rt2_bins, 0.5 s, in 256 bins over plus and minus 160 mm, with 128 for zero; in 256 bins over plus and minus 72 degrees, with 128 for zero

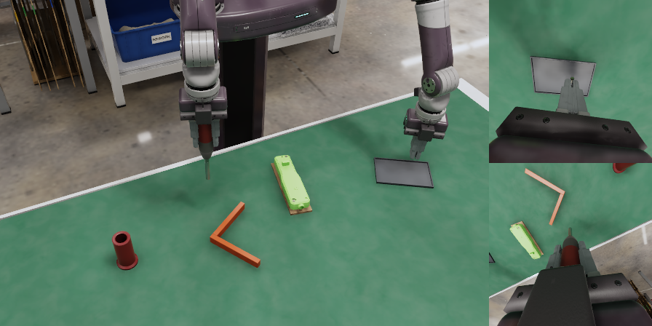R 423 -328 991, -1 0 -100, -37 -93 0, 32. L 533 214 828, 0 0 -100, 61 79 0, 2. Base. Camera 1167 -604 1682, -64 32 -69, 44 90 1

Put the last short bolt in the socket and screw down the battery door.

0 127 132 127 130 128 130 195 126 126 129 127 129 131 255 128 128 128
